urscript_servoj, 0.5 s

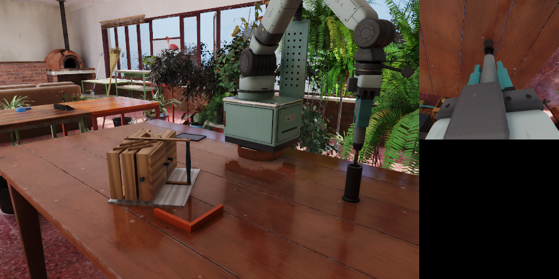R joints -62 36 10 99 -8 47 138, 178 436 995, 0 -1 -100, -89 -46 0, 35. Camera 1039 683 1165, -70 -66 -27, -68 73 -1
servoj([-1.0873, 0.6250, 0.1690, 1.7195, -0.1470, 0.8268, 2.4121])
rq_move(161)

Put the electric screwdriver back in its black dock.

servoj([-1.1018, 0.7050, 0.1484, 1.7406, -0.1593, 0.7240, 2.4215])
rq_move(255)
